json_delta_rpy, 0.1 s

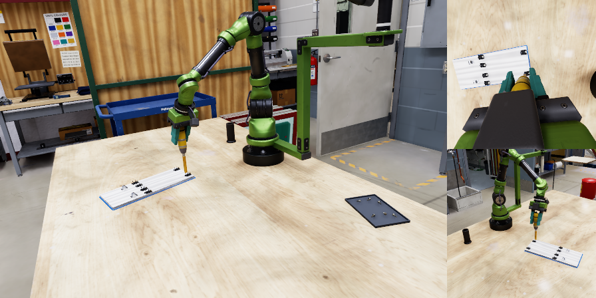R 337 -17 153, 12 -41 -91, -97 -25 -1, 33. Camera 621 1013 473, -38 -86 -33, -90 43 -8

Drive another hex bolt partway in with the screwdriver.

{"arm": {"position": {"x": -3.2, "y": -1.5, "z": -0.2}, "grip": 0.00}}
